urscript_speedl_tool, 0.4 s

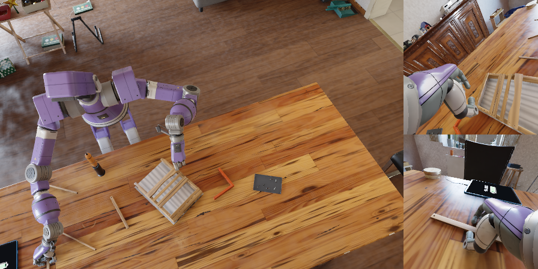R -881 1639 310, 11 90 -41, -97 0 -25, 12, tips 18 28 106, 17 66 108, 6 43 74, -10 40 66. L -212 1374 712, 0 100 0, -8 0 100, 12, tips 17 -28 106, 18 -67 108, 6 -43 74, -10 -40 66. Base. Camera 2397, -6 84 53, 100 7 0

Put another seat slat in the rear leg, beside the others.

speedl(in_tool([-0.009, 0.001, 0.017, 0.00, 0.00, 0.00]), a=5) # right
rq_move(223) # right
set_thumb([0.000, 0.000, 0.000]) # right
set_index([0.000, 0.000, 0.000]) # right
set_middle([0.000, 0.000, 0.000]) # right
set_ring([0.000, 0.000, 0.000]) # right
speedl(in_tool([0.000, 0.000, 0.000, 0.00, 0.00, 0.00]), a=5) # left
rq_move(221) # left
set_thumb([0.000, 0.000, 0.000]) # left
set_index([0.000, 0.000, 0.000]) # left
set_middle([0.000, 0.000, 0.000]) # left
set_ring([0.000, 0.000, 0.000]) # left
set_base([0.000, 0.000, 0.000])
